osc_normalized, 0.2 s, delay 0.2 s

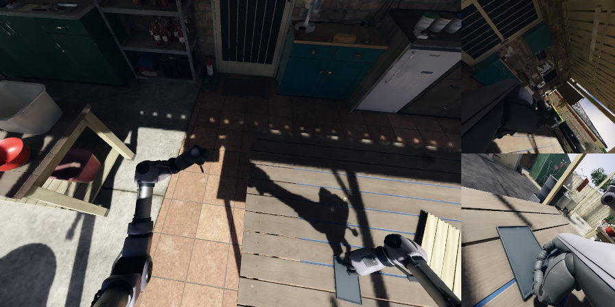R 165 -509 775, 0 0 -100, -36 93 0, 0, tips 16 41 108, 21 52 109, 5 44 66, -12 42 59, -27 39 53. L 517 73 1071, -35 -93 11, -94 34 -7, 0, tips 35 -63 103, 21 -37 69, 5 -36 68, -11 -33 63, -26 -33 57. Base. Head 0 60. Camera 227 0 1619, 50 0 -87, 0 -100 0

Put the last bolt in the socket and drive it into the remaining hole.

[0.036, 0.051, 0.180, 0.001, 0.058, -0.039, 1.00, 0.000, 0.000, 0.000, 0.000, 0.000, 0.000, 0.000, 0.000, 0.000, 0.000, 0.000, 0.000, 0.000, 0.000, 0.000, 0.070, -0.076, 0.179, -0.004, 0.085, -0.078, 1.00, 0.000, 0.000, 0.000, 0.000, 0.000, 0.000, 0.000, 0.000, 0.000, 0.000, 0.000, 0.000, 0.000, 0.000, 0.000, 0.000, 0.000, 0.000, 0.000, 0.000]
